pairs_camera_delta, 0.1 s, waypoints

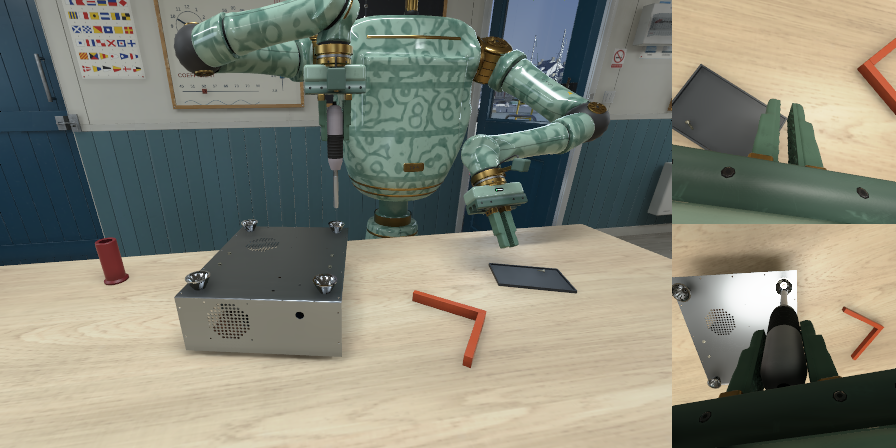R -2 -177 618, 2 94 35, 99 -5 9, 31. L 356 36 649, 15 95 -29, -99 12 -12, 9. Base. Camera 364, -1 -94 -35

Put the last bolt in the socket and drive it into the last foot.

R: position x=+0 y=-1 z=+0 rotation rx=+0.0 ry=+0.0 rz=+0.1 grip=-31 | L: position x=+49 y=+15 z=+17 rotation rx=+13.6 ry=-9.1 rz=+4.2 grip=+1 | base forward=+0 left=+0 turn_left=+0.0
